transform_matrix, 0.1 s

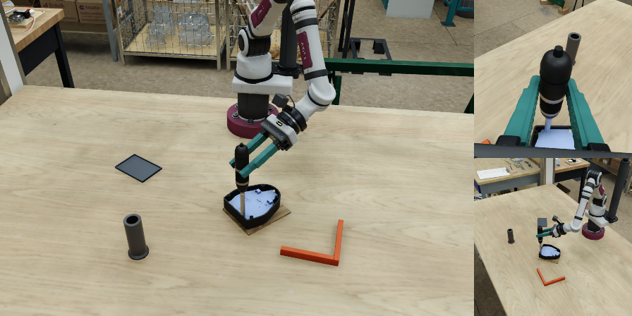R 469 20 187, 57 -67 -47, -76 -65 0, 31. Camera 1242 121 795, -79 -11 -60, -14 99 0
matrix: 0.303 -0.762 0.572 0.469 -0.362 -0.647 -0.671 0.020 0.881 -0.004 -0.472 0.187; gripper: 0.031

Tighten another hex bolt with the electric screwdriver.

matrix: 0.305 -0.763 0.571 0.469 -0.365 -0.647 -0.670 0.020 0.880 -0.004 -0.475 0.185; gripper: 0.000
